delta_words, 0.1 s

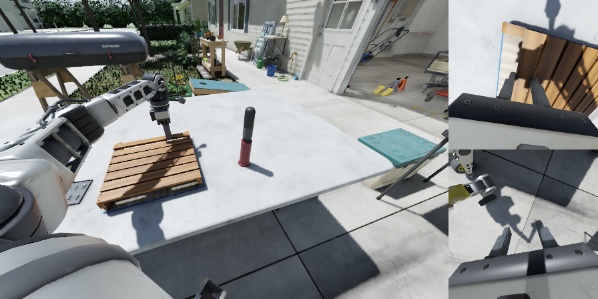R 415 313 34, 0 100 0, 66 0 75, 52. L -238 373 539, 4 99 -11, 32 -12 -94, 32. Base. Head 28 40. Camera 440, 0 64 76, 100 0 0

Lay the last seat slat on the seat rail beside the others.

R right 0 L down 2 close 10 B500500500 E499500
